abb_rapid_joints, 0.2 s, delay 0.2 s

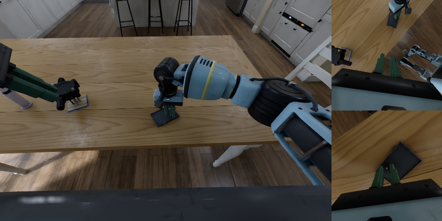R joints 106 10 -86 75 -98 96 -104, 520 -27 789, -15 -7 -99, 17 98 -10, 17. L joints 98 63 -32 129 -75 100 5, 403 254 1050, 21 -37 -91, -87 -50 0, 15. Torso joints 361. Base. Head -1 54. Camera 203 -1 1253, 59 -1 -81, -2 -100 0
T_ROB_R: MoveAbsJ [106.1,9.8,-85.8,75.1,-97.8,95.6,-104.3], vmax, fine, tool0;
T_ROB_R: g_MoveTo 16.8;
T_ROB_L: MoveAbsJ [97.9,63.2,-31.8,128.6,-74.9,100.4,5.0], vmax, fine, tool0;
T_ROB_L: g_MoveTo 15.2;
Set_torso [361.2];
Set_base [0.0,0.0,0.0];
Set_head [-1.1,54.0];

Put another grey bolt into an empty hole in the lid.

T_ROB_R: MoveAbsJ [105.4,10.2,-86.1,75.5,-98.3,95.0,-104.1], vmax, fine, tool0;
Set_base [0.1,0.2,0.0];
